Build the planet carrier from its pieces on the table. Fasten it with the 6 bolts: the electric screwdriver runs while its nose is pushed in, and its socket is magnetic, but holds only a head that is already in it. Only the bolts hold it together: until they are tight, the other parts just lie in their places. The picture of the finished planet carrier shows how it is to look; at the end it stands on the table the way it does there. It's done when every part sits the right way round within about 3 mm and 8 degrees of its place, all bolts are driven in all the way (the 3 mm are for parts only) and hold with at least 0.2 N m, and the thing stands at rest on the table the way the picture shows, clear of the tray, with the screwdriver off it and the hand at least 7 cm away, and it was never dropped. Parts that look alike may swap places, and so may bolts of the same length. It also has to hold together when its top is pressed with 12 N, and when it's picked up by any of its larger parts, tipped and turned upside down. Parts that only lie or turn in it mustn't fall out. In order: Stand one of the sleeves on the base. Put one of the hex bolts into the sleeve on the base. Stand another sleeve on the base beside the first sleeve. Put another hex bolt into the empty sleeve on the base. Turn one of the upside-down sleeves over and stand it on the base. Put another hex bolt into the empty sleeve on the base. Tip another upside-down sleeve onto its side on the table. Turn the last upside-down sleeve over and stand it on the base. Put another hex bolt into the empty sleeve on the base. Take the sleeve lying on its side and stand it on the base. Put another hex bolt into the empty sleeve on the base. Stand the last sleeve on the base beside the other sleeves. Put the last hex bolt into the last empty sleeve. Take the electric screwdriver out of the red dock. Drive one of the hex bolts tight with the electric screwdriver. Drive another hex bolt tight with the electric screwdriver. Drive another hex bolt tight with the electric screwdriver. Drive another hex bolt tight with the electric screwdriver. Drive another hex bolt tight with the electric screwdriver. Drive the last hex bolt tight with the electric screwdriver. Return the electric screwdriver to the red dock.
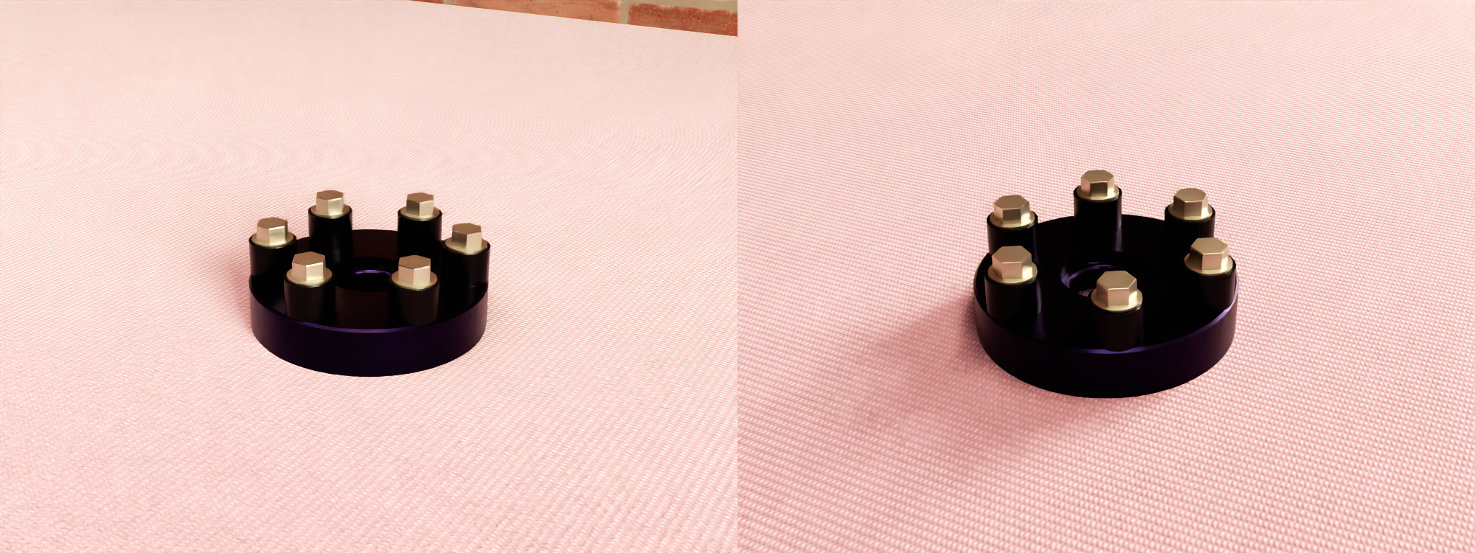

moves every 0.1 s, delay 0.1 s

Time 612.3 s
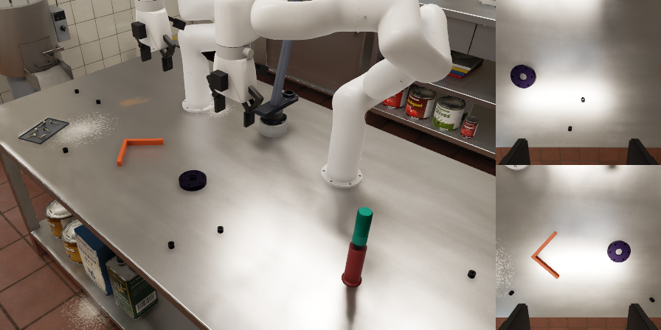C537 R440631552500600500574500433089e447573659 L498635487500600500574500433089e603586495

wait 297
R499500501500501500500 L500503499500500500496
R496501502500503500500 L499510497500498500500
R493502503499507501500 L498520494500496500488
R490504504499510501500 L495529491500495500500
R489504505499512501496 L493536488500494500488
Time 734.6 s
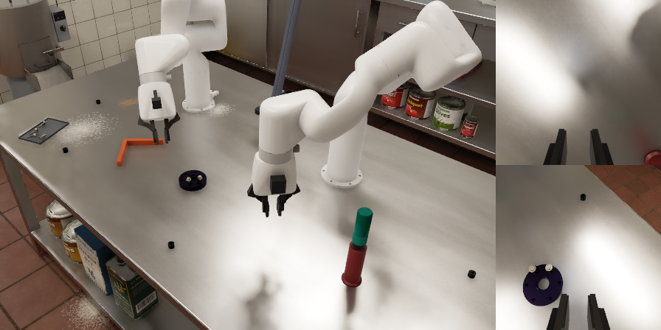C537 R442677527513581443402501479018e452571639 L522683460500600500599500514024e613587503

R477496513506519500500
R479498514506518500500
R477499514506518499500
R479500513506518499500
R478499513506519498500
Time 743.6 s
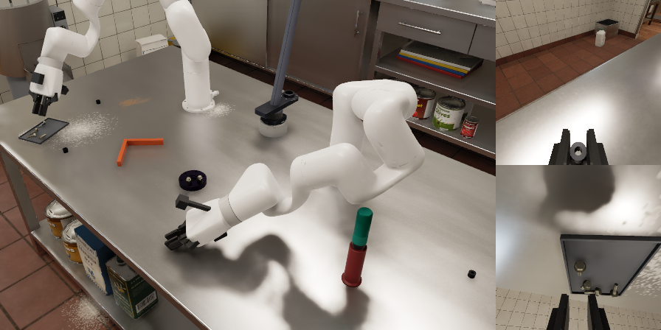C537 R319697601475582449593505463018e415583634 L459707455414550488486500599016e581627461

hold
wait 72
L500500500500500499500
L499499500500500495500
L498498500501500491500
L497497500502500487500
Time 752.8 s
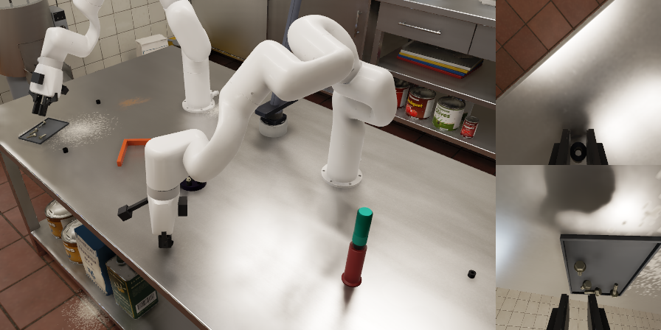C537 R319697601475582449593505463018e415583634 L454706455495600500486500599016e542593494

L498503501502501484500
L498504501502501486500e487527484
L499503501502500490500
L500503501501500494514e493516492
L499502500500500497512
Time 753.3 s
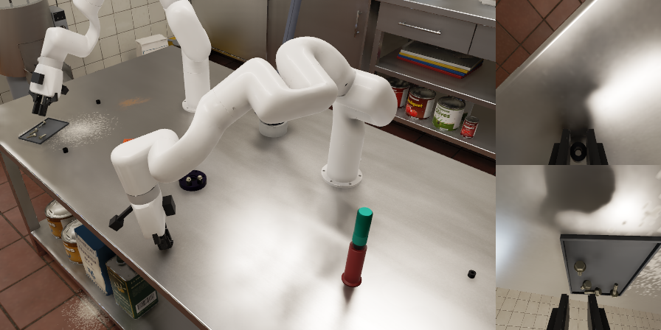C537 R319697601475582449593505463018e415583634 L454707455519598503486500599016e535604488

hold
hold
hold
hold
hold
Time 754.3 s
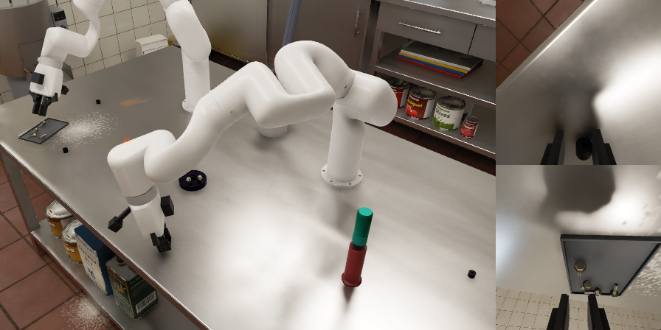C537 R319697601475582449593505463018e415583634 L454708455520598503486500599028e534607487

L501498499499500508500e518489493
L502497499499500513500
L502498500498500516500e533484489
R500500500 L501498501498500518500
L501498501498500519500
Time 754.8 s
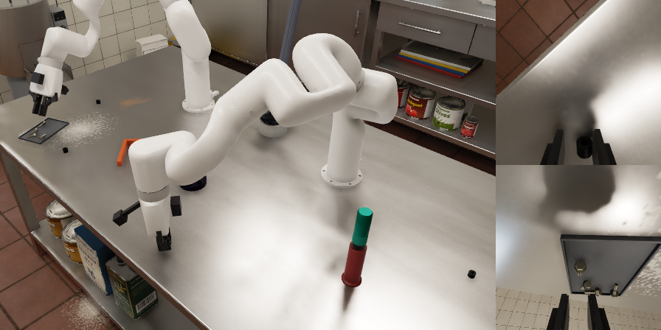C537 R319697601475582448593505463018e415583634 L454707455498600499486501599028e547599483

L502498501498500519500
L502498501498500519500
L502500501499500519500
L502499500498500519500
L503500500498501519500
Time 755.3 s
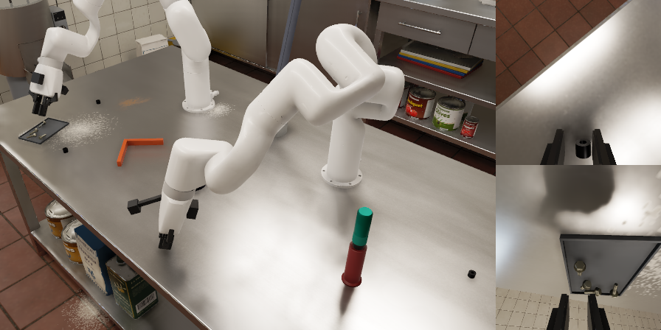C537 R319697601475582448593505463018e415583634 L455706455469595495485500599028e556595483

L502500500498501519500
L504502499499500519500
L502501502499500520500
L502501502498500520500e482505503
L501501500498500519500
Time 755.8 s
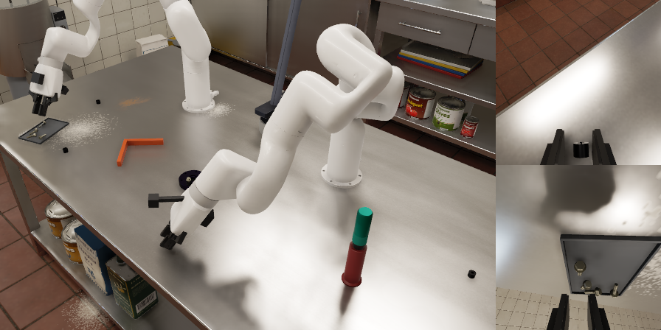C537 R319697601475582449593505463018e415583634 L456706455439579492486499599028e558594482

L502503499497500518500
L503503497497499518500e494523482
L502503500498500516500
L503503498498499513500e506526478
L501501499498500510500
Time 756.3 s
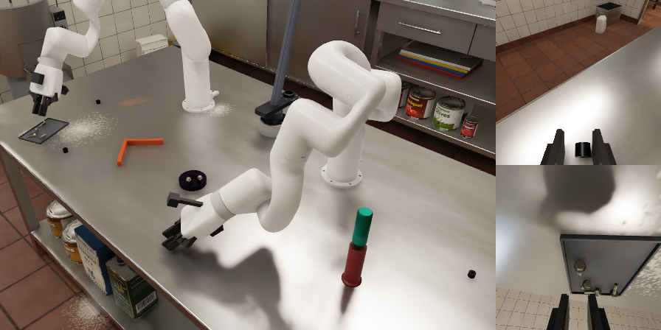C537 R319697601475582449593505463018e415583634 L457706455419557489486500599028e554602477

L501503500499500507500
hold
hold
hold
hold
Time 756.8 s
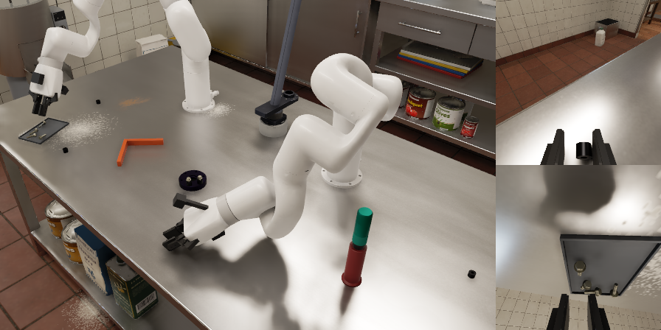C537 R319697601475582449593505463018e415583634 L458706455414550488486500599028e555609472

hold
hold
hold
hold
hold
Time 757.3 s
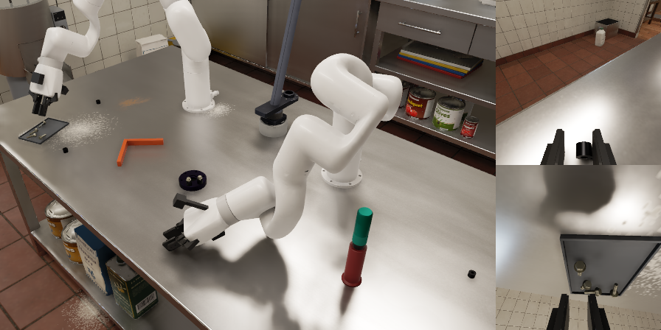C537 R319697601475582449593505463018e415583634 L458707455414550488486500599028e555609472

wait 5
L500500501e503502498
L499500504
L498501505
hold
L499500501
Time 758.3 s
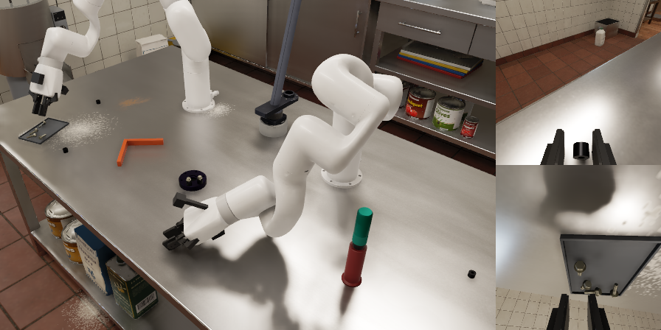C537 R319697601475582449593505463018e415583634 L457707456414550488486500599028e555609472

hold
L500500501500500500484
hold
hold
hold
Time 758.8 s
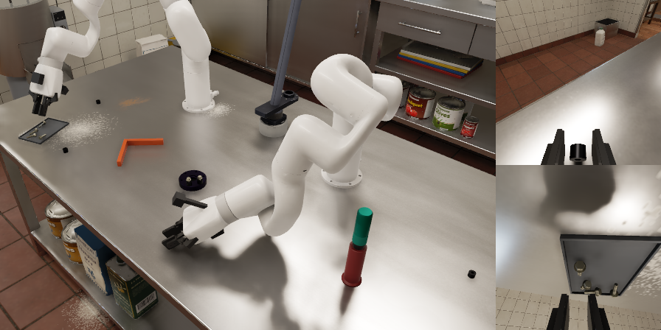C537 R319697601475582449593505463018e415583634 L457707457414550488486500599024e555609472

hold
hold
hold
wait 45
L500495500e508499498
L501487500
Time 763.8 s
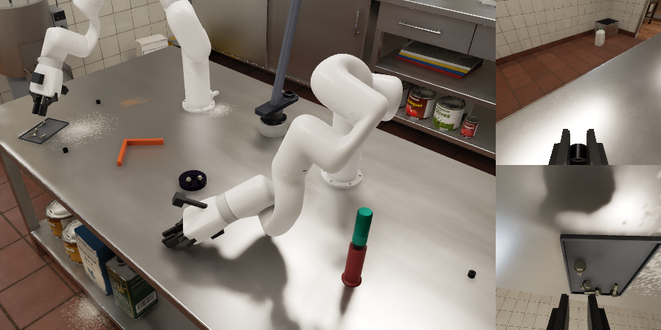C537 R319697601475582449593505463018e415583634 L457707457414550488486500599016e555609472

L501479503500501499500e521485503
L501472510501504496500
L503474519501508492500
L504477526500511489500
L507485530500513487500
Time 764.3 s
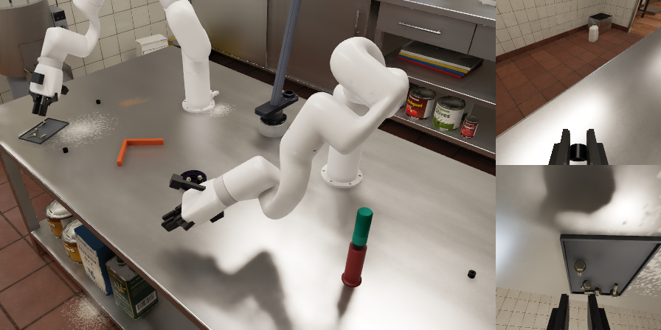C537 R319697601475582448593505463018e415583634 L457695462418556494493500600016e564600475

L507487530500514486500
L508491530500514486500
L506493530499514486500
L506495530498514486500
L506494531497514487500
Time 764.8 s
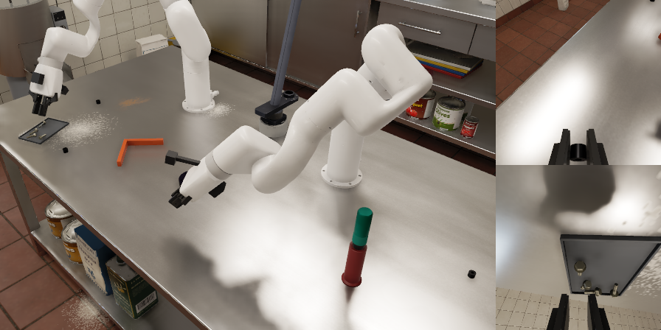C537 R319697601475582448593505463018e415583634 L461690478434575511517500599016e580593479

L507494531497514487500
L507494532496514487500
L507495532495513487500
L506498531495513487500
L506500531494514487500
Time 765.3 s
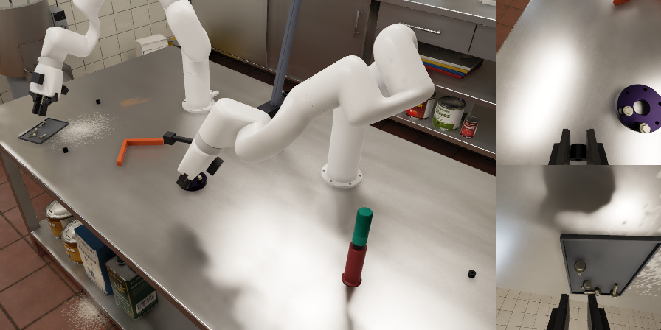C537 R319697601475582448593505463018e415583634 L464687494457588518540501592016e585594479

L506500530493513488500
L507502530493513489500
L507503530493513489500
L508505529492513489500
L507505529491513490500
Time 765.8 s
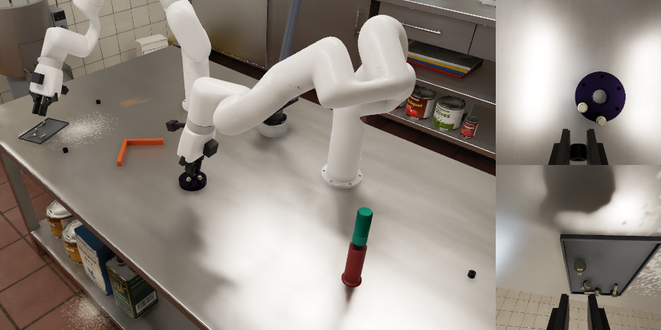C537 R319697601475582449593505463018e415583634 L467688510481597515561500579016e576590483

L506507527491513490500
L505509525491512491500
L504512522492510493500e474500509
L504514518493508495500
L504515511495505497500
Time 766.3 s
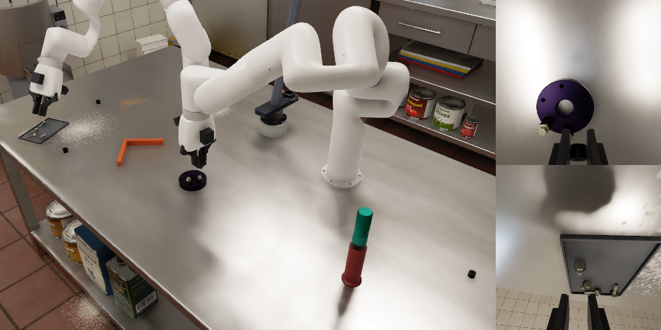C537 R320697601475582449593505463018e415583634 L470693523498600502576500565016e562587489

L502512508497504498500
L500508502
hold
hold
hold
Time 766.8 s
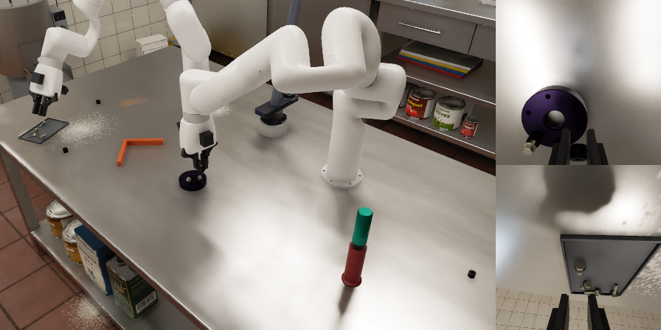C537 R319697601475582449593505463018e415583634 L470698526501600499579500562016e556588490

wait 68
R500503500500500501500 L501503501
R500508500501500502500 L501509501
R501513499501500503500 L502512501
R501515498501500503500 L501510500
R500514499501500502500 L500507501
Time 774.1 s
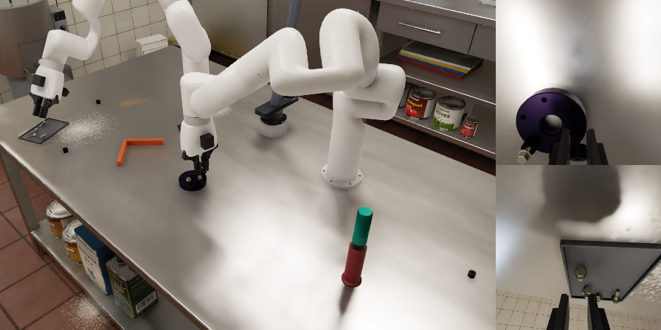C537 R319700601473582449593508463018e414584633 L471701526501600499579500562016e555589490

R500511499 L500505500
R500508500 L500504500
R501507500
R500505500500500500481 L499501502
L499501502
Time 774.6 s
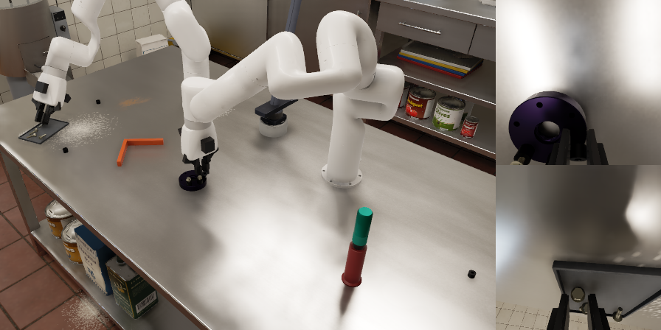C537 R320706600471582450592510463018e410587633 L471703526501600499579500562016e554590490

L499502502
L499503502
L499503501501500500515
L500502501501500500507
hold
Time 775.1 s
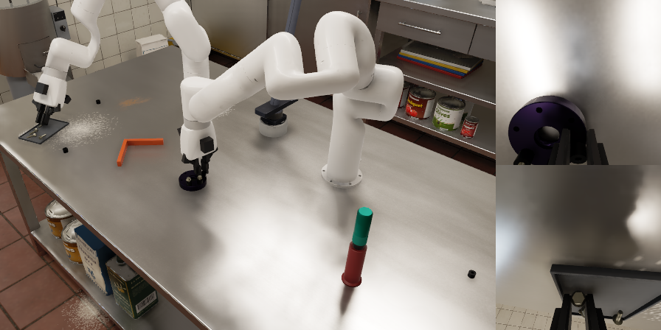C537 R320706600472582450593510463013e410587633 L470704527501600499579500562016e552590489

hold
hold
hold
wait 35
R500497500 L500497500
R500489500 L500490500
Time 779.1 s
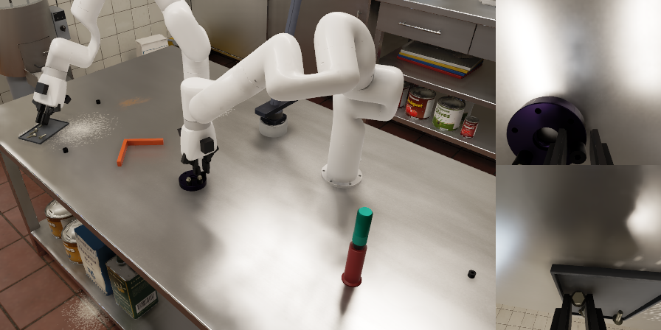C537 R320706600472582450593510463013e410587633 L470704527501600499579500562024e553590489

R502480499501500500500 L501481499
R508473496502497500500 L505476498500498500500
R517472492504494499500 L512474493500496500500
R529475488507490497500 L524477486500493500500
R538480483509486497500 L535481478500490500500
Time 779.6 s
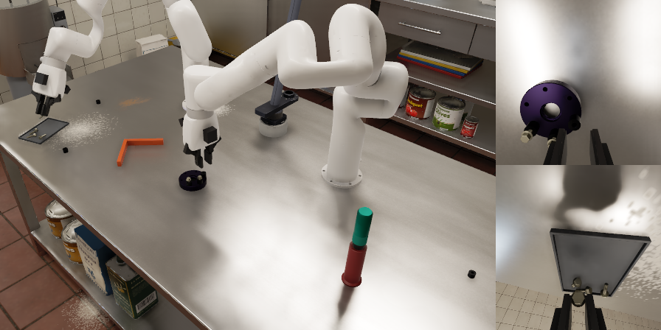C537 R325695598475584452594510469013e418582633 L474694525500600499576500564024e560586491

R542485481510484497500 L543485475500489499500e556497495
R543488481511484497500 L546487472500488499504
R545489478511484498500 L548491471500487499500e562512490
R546491477511484499500 L547494473501486499500
R546492478511483499500 L549496473501486499500
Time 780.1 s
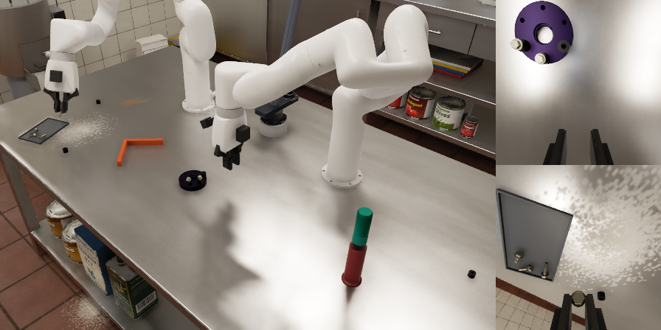C537 R347688589490593463599510498013e435574634 L496687512500600499561501579027e590586490

R545493479511483499500 L550496474500487499500e564524507
R542494481511484500500 L550496472500487499500
R542496480511484501500 L549495471500486499500e562531523
R543497479511484502500 L551495471500486499500
R544498478511484502500 L552496473500487499503e555536542
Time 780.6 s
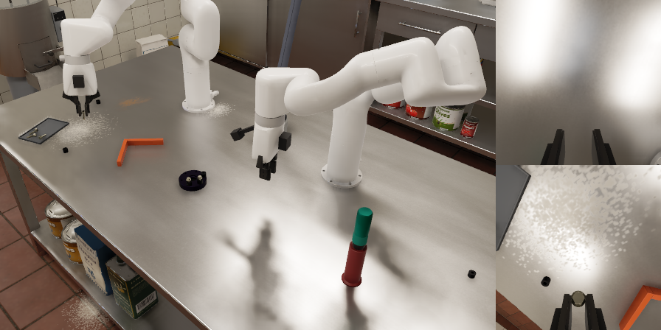C537 R370685579497598481595509529013e447572638 L522684498500600500540500592028e624599496

R543497478510484503500 L551498473500487499500
R543497477510484504500 L552499471500487499500e537533552
R543498479510485504500 L551500470500487499497
R544497478510484504500 L552500469500486499500e519526553
R542498480510485505500 L549501471500487499500
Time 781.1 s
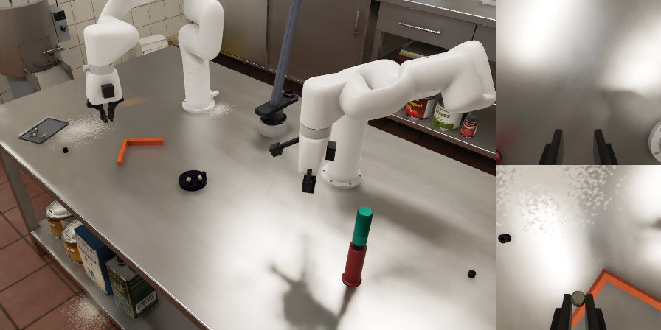C537 R393683568493600498583507556013e455571640 L549683484500600500518500598030e646618523

R543499479509484506500 L548502471500486499500e505516542
R544500480509484506500 L548502471500486499500
R545500480508485507500 L549503471500486500500e499509532
R544501479508485507500 L550504473499487500500
R544501478508484508500 L551506475499487500500e497506524
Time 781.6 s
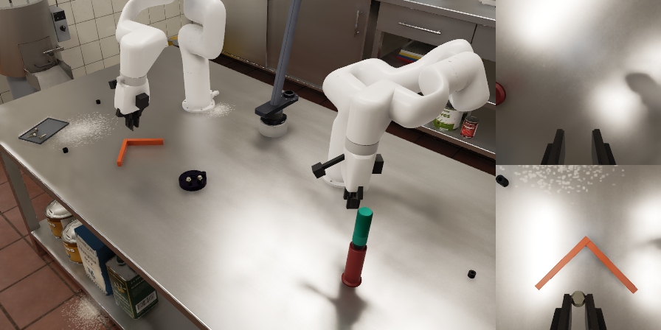C537 R416683558480597510563505577013e459571639 L575684470500600501494499600027e648625544

R543502479508485508500 L550507474500487499500
R544503479507485509500 L549508473500487499505e498501508
R541503478506485509500 L549507472499487500500
R541503477505484509500 L549507471499487500500e500500499
R542504477505484510500 L551508470500486500496
